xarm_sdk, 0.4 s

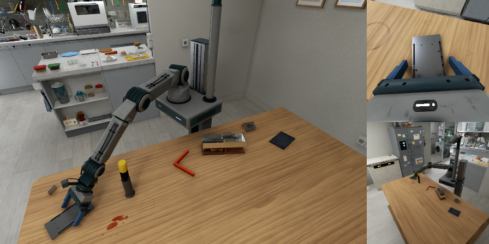R 848 224 20, 70 9 -71, 13 -99 0, 110. Base. Camera 744 870 811, -52 -62 -59, -76 65 -2
arm.set_servo_cartesian([848.2, 223.6, 19.5, 179.9, -44.8, 7.6])
arm.set_gripper_position(847)
base.move(0.0, 0.0, 0.0)

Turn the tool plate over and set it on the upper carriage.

arm.set_servo_cartesian([848.3, 223.7, 18.8, 179.8, -44.8, 7.6])
arm.set_gripper_position(538)
